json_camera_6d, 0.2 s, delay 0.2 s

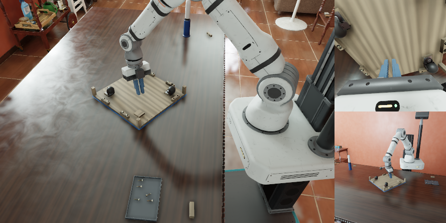R -119 -89 1149, 11 84 53, 86 -35 38, 10. Base. Camera 776, 0 -73 -68
{"arm": {"position": [-0.119, -0.089, 1.149], "rotation": [-0.505, -0.413, 0.758, 0.856, -0.351, 0.379], "gripper": 0.010}, "base": [0.000, 0.000, 0.000]}

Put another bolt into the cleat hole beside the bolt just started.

{"arm": {"position": [-0.171, -0.035, 1.093], "rotation": [-0.688, -0.186, 0.702, 0.683, -0.494, 0.538], "gripper": 0.020}, "base": [0.000, 0.000, 0.000]}
